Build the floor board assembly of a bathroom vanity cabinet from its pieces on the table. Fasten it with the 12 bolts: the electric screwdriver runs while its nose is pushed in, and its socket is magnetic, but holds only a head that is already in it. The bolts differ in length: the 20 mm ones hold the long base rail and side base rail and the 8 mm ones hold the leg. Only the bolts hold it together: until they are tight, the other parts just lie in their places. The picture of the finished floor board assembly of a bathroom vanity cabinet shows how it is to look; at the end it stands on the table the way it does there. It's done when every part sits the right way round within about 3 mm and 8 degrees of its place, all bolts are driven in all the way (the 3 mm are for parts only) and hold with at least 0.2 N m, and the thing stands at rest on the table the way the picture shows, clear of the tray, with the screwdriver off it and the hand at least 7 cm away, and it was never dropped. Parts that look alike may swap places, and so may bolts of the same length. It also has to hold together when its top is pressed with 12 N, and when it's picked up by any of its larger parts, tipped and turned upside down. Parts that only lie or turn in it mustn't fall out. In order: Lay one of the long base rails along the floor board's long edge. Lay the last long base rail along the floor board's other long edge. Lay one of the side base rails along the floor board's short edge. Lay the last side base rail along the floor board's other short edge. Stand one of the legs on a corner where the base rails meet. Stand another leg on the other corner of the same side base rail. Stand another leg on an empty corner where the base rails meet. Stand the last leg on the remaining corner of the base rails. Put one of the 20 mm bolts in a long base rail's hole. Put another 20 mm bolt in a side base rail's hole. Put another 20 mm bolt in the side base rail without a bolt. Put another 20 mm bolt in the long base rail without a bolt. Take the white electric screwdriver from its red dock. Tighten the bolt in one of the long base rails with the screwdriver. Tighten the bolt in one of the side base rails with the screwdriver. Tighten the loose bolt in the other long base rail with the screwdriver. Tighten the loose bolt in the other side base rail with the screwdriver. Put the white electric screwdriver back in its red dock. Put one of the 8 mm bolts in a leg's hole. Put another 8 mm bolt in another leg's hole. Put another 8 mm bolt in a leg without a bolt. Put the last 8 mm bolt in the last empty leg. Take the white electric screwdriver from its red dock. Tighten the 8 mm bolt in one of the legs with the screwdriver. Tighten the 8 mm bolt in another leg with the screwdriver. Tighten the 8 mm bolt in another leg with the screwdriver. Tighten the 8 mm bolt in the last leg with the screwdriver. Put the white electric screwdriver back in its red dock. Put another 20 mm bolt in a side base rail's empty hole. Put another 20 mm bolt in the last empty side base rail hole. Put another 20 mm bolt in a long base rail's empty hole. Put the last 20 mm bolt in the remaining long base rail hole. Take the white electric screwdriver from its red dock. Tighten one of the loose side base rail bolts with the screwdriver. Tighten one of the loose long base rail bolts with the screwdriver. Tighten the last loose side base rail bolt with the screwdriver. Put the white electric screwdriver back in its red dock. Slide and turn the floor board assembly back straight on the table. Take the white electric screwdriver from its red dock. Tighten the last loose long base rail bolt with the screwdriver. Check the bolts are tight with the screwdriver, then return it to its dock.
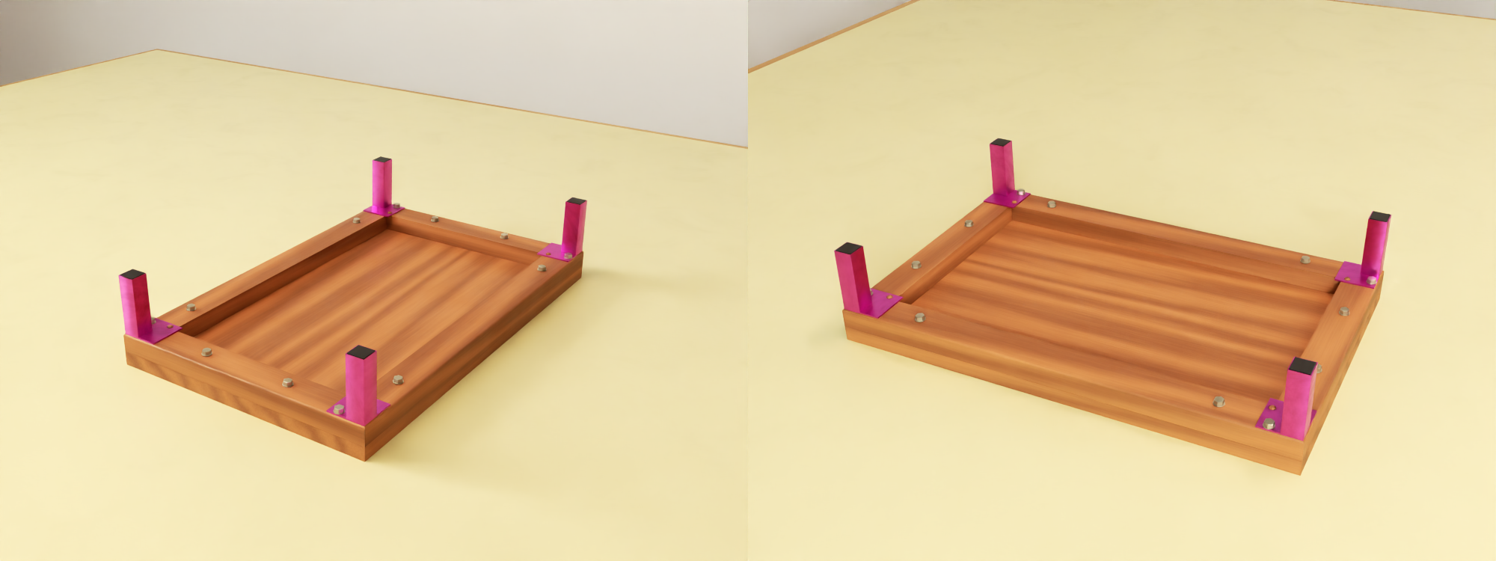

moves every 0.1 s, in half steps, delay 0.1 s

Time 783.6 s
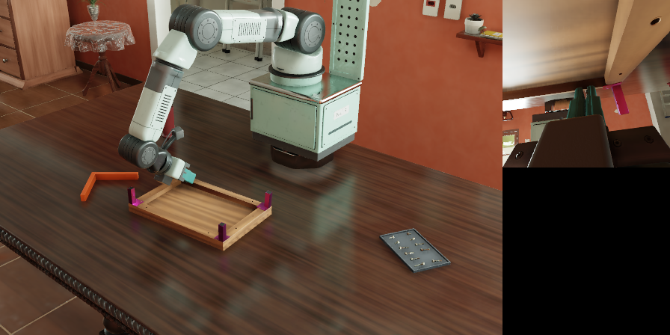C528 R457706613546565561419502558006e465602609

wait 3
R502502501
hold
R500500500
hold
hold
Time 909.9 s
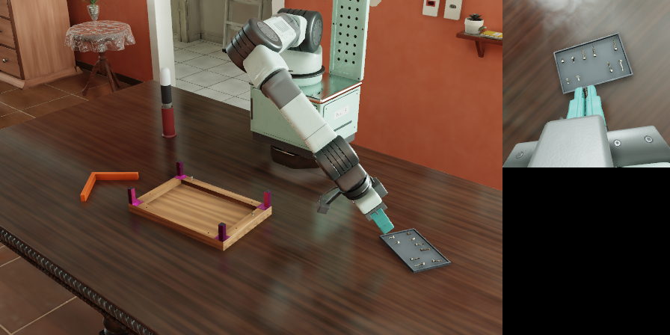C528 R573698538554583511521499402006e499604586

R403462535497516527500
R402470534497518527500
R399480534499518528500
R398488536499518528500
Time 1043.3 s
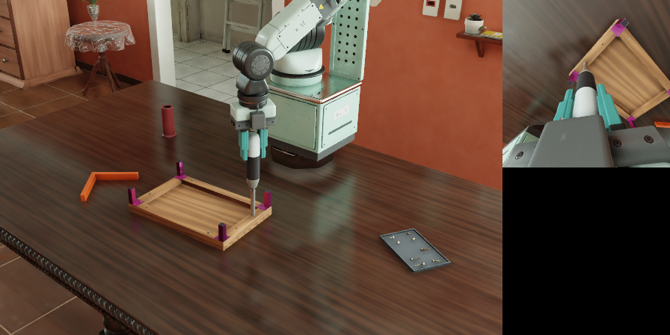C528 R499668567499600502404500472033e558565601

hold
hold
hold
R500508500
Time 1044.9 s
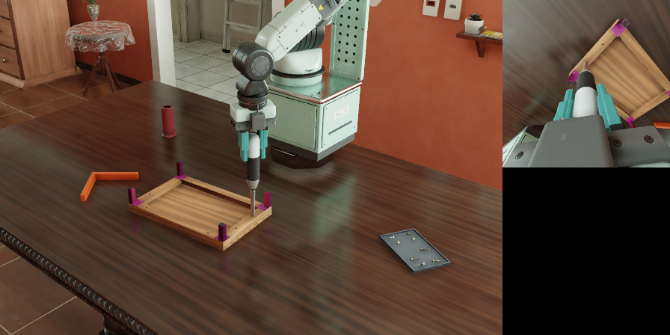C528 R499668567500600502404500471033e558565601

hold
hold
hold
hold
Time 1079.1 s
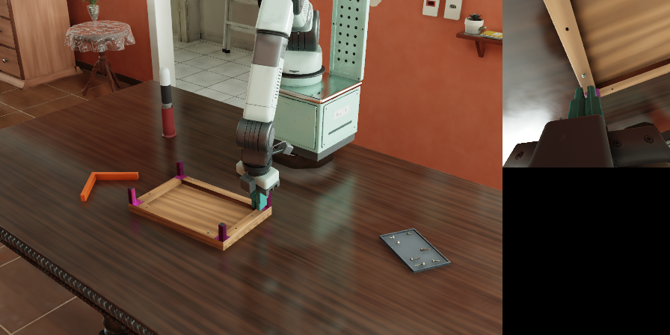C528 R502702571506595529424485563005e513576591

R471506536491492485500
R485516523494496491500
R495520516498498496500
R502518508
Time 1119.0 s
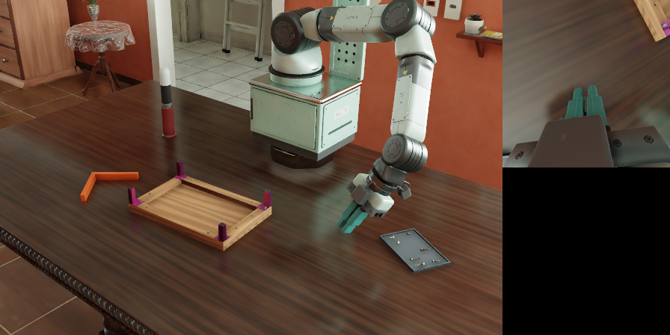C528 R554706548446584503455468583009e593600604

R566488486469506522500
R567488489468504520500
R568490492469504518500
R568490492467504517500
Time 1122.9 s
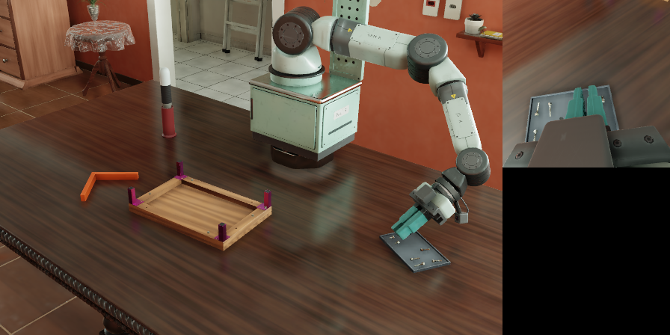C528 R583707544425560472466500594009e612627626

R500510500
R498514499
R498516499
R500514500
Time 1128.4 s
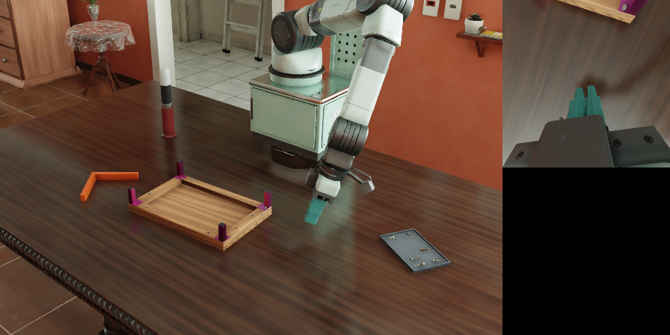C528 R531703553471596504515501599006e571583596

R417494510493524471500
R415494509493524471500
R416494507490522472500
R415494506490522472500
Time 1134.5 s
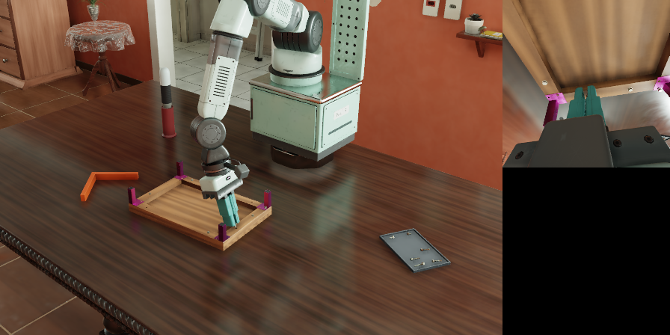C528 R487706555523596483558501582006e495578596

R504500498
hold
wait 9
R500502500
hold
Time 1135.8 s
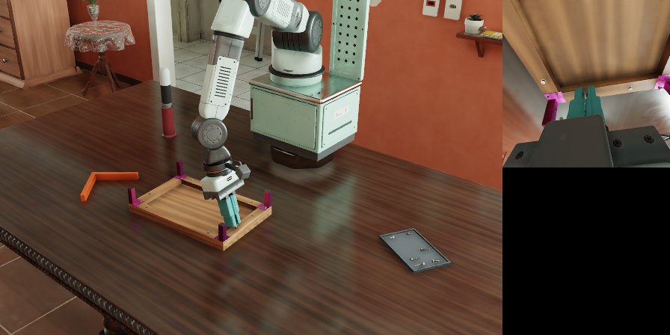C528 R488707554523596483558501581006e496578596

R500504500
hold
R500504500
hold
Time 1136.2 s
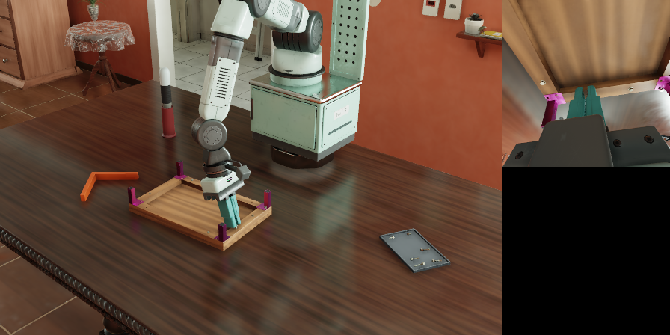C528 R488707554523596483558501582006e495579596

R500504500
hold
R500502500
hold
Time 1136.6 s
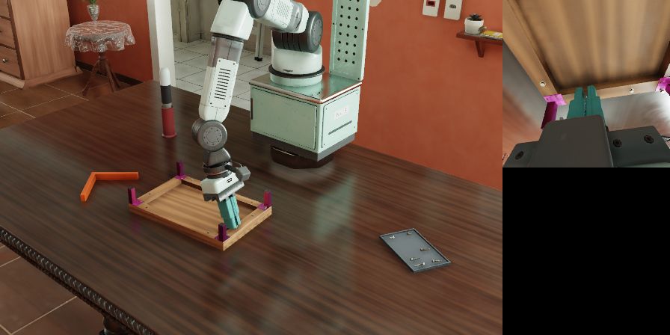C528 R488708554523596483558501582006e495579596

hold
hold
R500500500500500500505
hold
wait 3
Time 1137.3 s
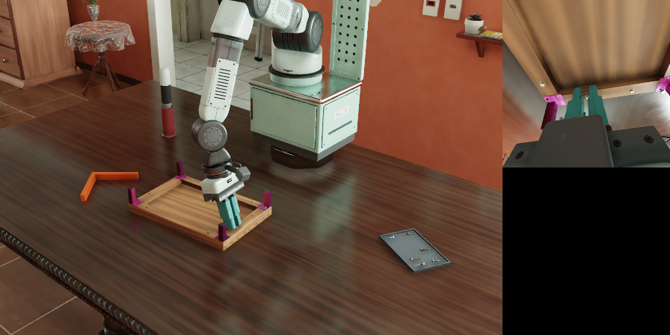C528 R488708554523596483558501582011e495579596

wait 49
R500500500502496501500
R500500500504490505500
R500500500507484512500
R499498497511476517500
R497498498510472521500
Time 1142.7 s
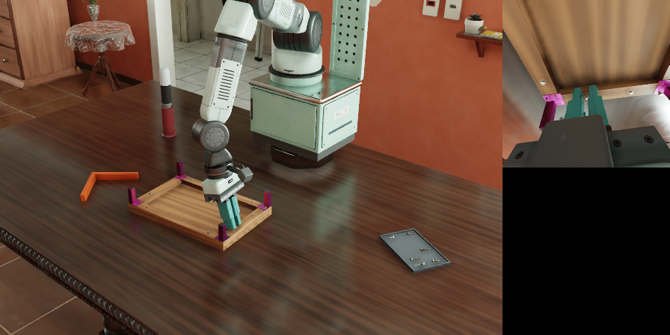C528 R488708555520597487553501585011e499580594

R498500499512470522500
R498500499510474521500
R499498497509476520500
R497500498505482515500
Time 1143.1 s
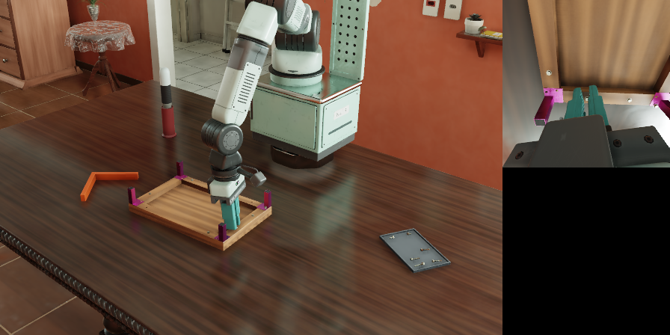C528 R487708554507600498534500594011e511581589

R499504497502490508500
hold
R502502501
hold
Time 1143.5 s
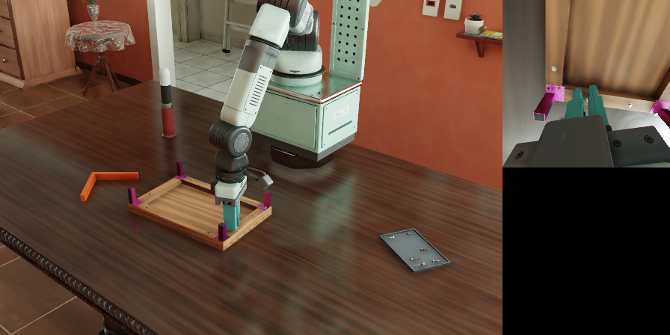C528 R487708554500600500526500596011e516582588

R500500500500500500497
hold
hold
R500500500500500500497
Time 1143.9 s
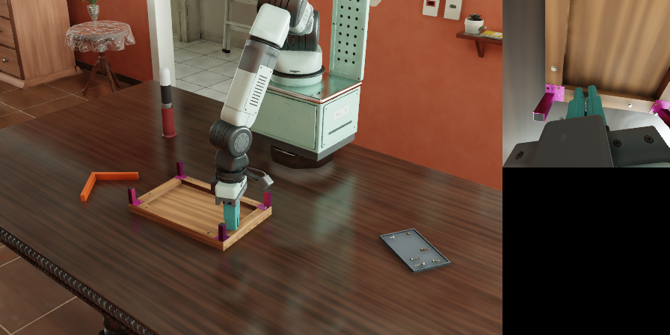C528 R487708554500600500527500596006e516582588

hold
R500500500
hold
hold
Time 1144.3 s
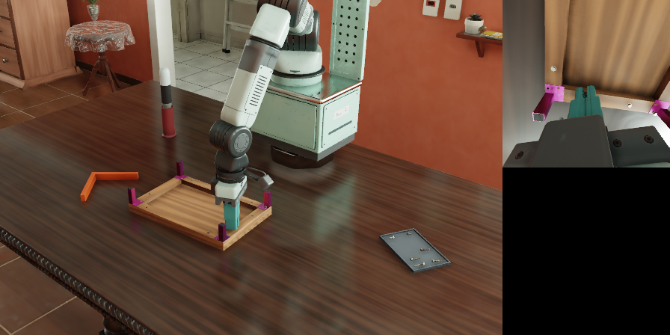C528 R487708554500600500526500596005e516582588

R500500500500500500506
hold
hold
hold
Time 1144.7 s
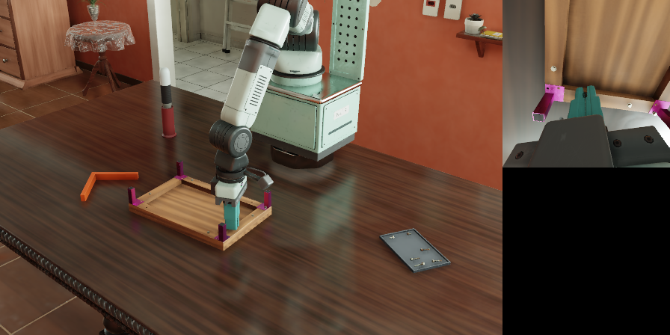C528 R487708554500600500527500596005e516581588

hold
hold
hold
hold
hold
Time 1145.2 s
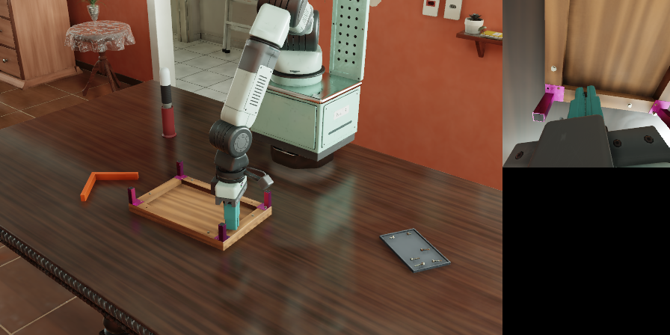C528 R487708554500600500527500596005e516581588

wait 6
R500498500
R500494500
R500490500
R500484500
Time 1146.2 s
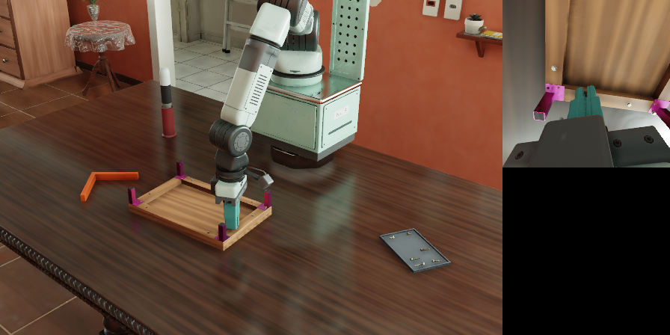C528 R487707554500600500527500596005e517581588

R498486499
R494490501
R486496500500502500500
R475496498500506500500
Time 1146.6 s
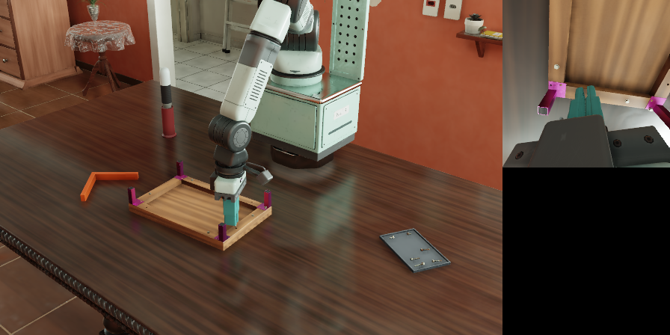C528 R486705554500600500527500596005e517579589

R467496493500512500500
R462496485500518500500
R464498474500526500500
R465498465500532500500
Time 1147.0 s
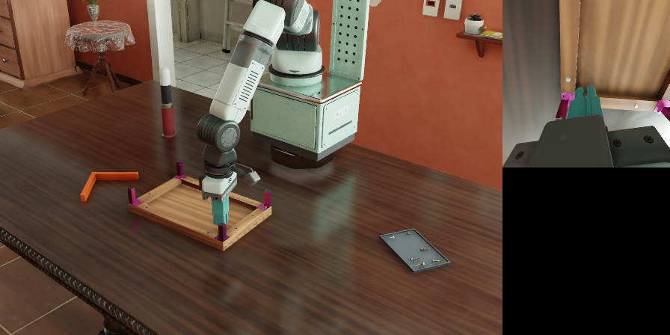C528 R479704552500600500536500593005e514581588

R471500464500532500500
R476500467500528500500
R485502479500518500500
R492502487499510502500
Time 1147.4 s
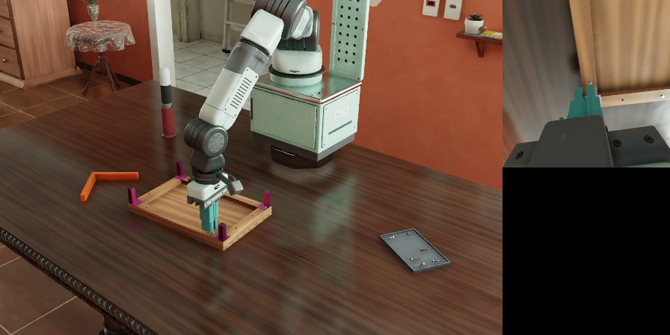C528 R474704545500600500555500584005e514587586

R497502493499506502500
hold
hold
hold
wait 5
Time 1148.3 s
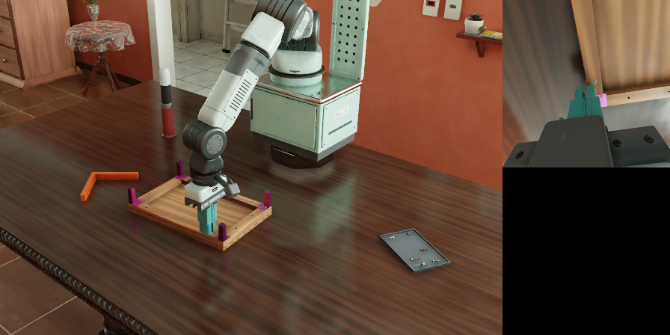C528 R473704544499600500558500582005e514589585

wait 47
R503502499500498500500
R507502500500496500500
R510502499502496501500
R508502498502496501500
R508502498502496501500
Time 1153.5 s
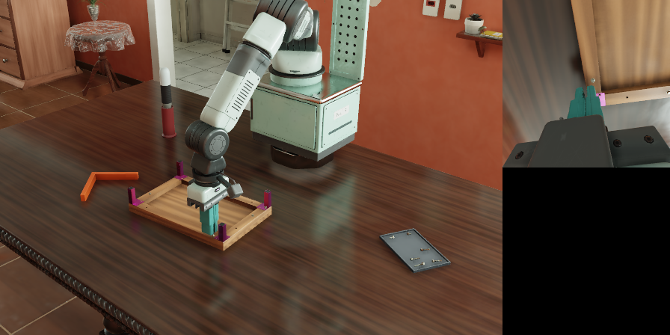C528 R475704544499600501556500583005e515589585

R507502500500496500500
R508502498500496500500
R506502499
hold
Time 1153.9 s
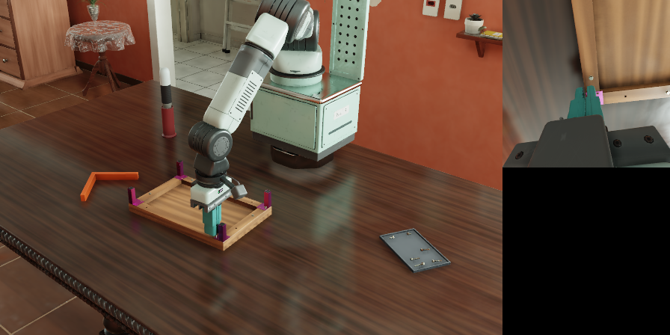C528 R476705543499600501554500584005e516589585

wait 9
R502500501500502500500
R502500501499506502500
R500500500497508501500
R500500500497506501500
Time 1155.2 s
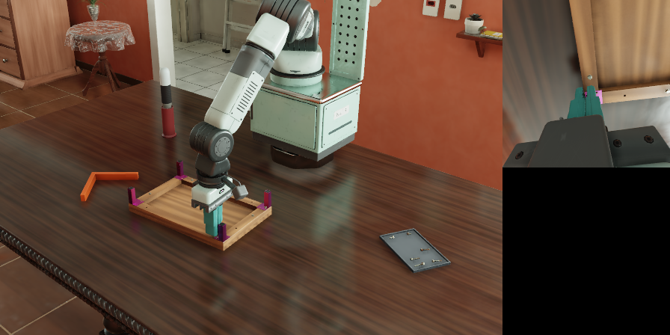C528 R476705544498600501555500583005e516589585

R500500500497504501500
hold
hold
hold
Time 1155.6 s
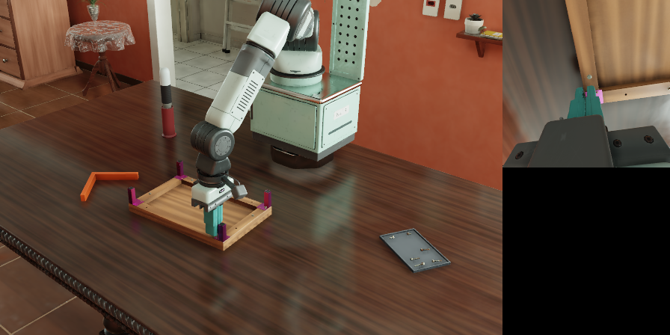C528 R476705543498600499558502582005e516588585

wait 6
R500502500
hold
R500502500
R500502500
R500504500
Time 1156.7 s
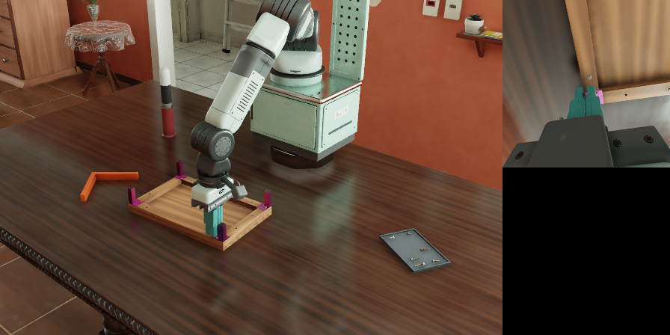C528 R476705543498600499558502582005e516588585

R500504500
R500504500
R500504500
R500504500
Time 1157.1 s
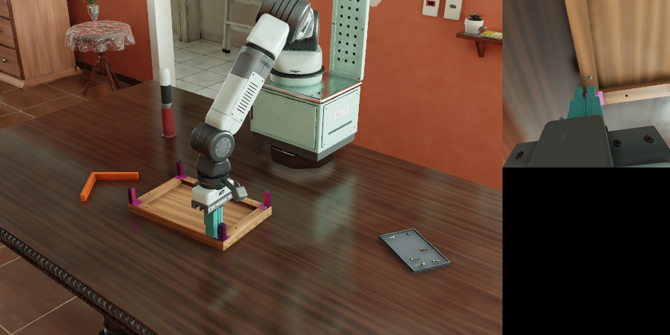C528 R476706543498600499558502582005e516589585

R500504500
R500504500
R500504500
R502504501
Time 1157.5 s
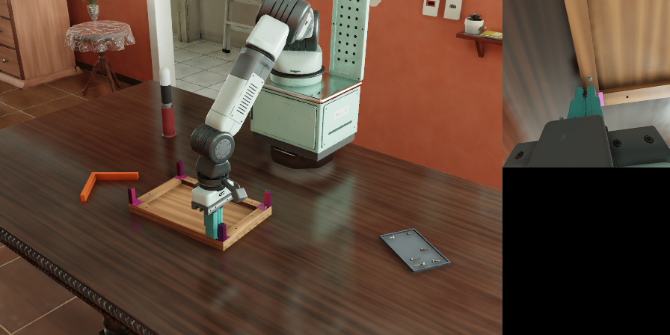C528 R476707543498600499558502582005e516589585

R502504501
R502506501
hold
hold
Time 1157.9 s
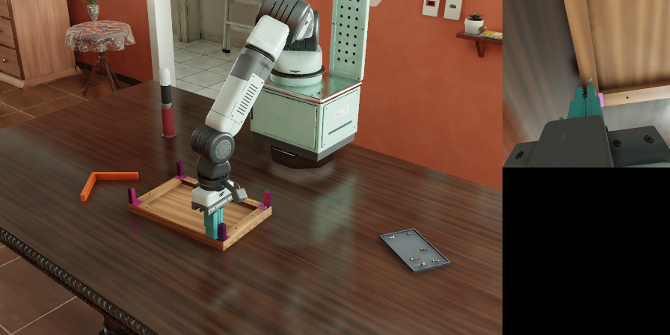C528 R476707543498600499558502582005e516589585

R500500500
hold
hold
hold
hold
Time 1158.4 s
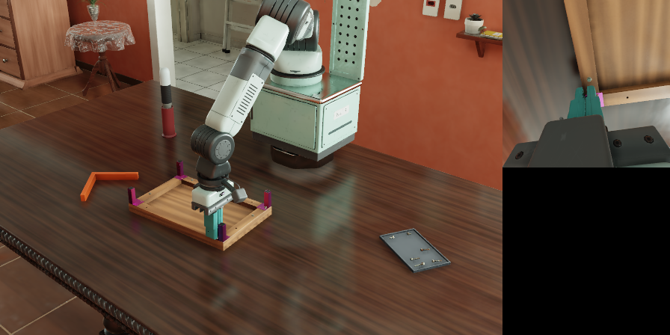C528 R476707543498600499558502582005e516589585

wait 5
R500500500500500500515
R500500500500500500506
hold
hold
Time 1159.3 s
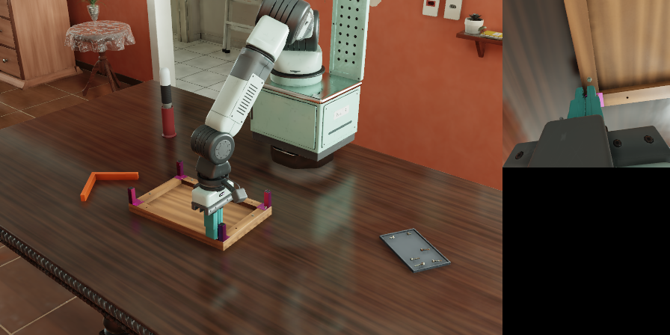C528 R476707543498600499558502582006e516589585

hold
hold
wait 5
R500496500
R498490499
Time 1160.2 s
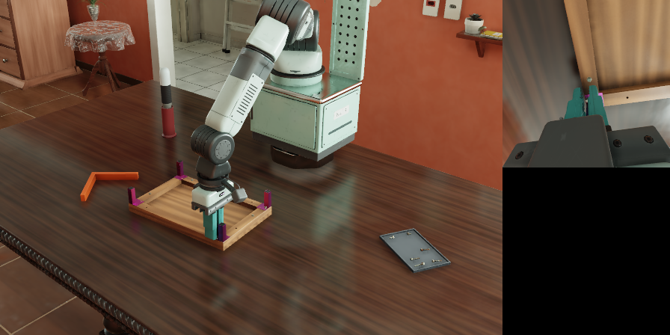C528 R476707543498600499558502582011e516590585

R488488492
R478488486
R470488483
R470490483
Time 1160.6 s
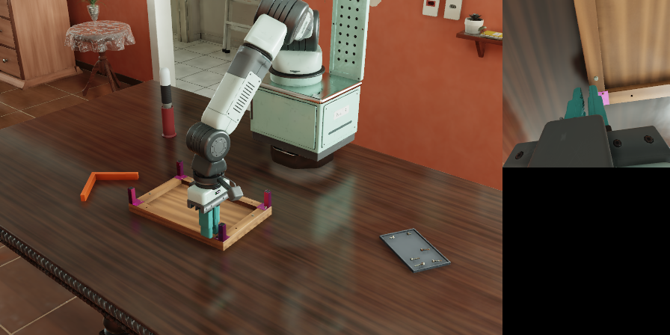C528 R473705542498600499558502582011e515589585

R482494491
hold
R498498499
hold
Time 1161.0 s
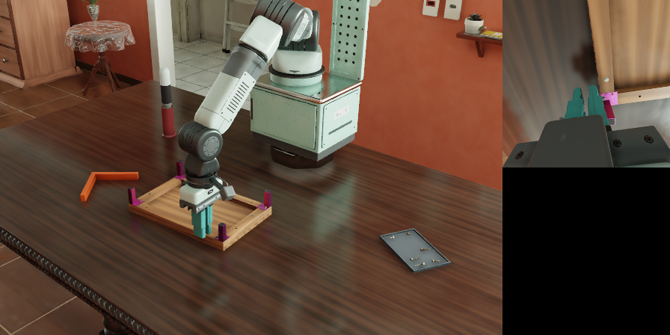C528 R470704540498600499558502582011e513591585

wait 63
R500498500
R500490500
R503480499
R509468501502498501500
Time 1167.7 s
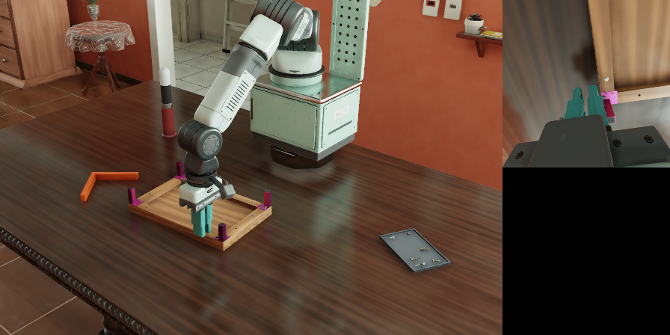C528 R470702540498600499558502582011e513590585

R522462500504496501500
R540458497506492502500
R558464495509488504500
R578476494514484507500
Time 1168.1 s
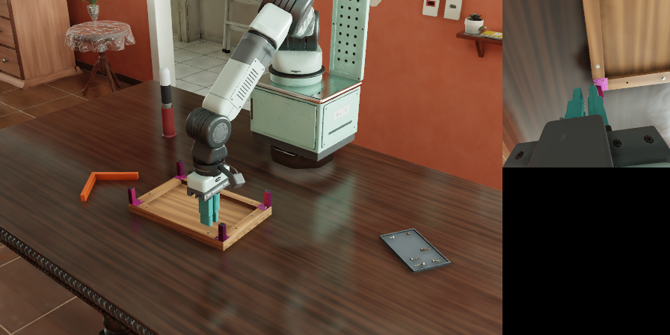C528 R476694539497600502554500584011e518585586

R594488492519482508500
R603494493520480510500
R599498495518480512500
R597500499516480513500
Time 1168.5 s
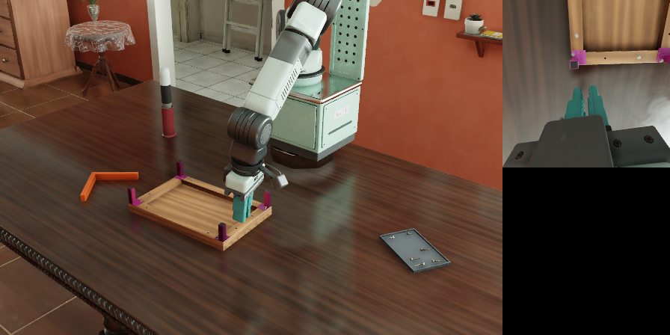C528 R495692538489599513543493590011e534585585

R597500501516480515503
R595500507515478517500
R600500508513478520500
R597502509510478521496
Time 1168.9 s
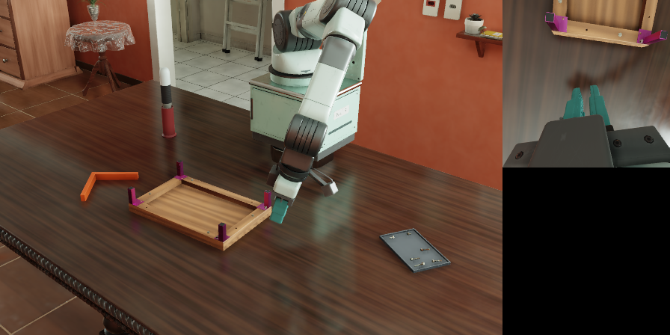C528 R516692538476595521530487594014e552588586

R599504510508476524500
R598506511507474526500
R597506513504474527507
R591504514501476527500
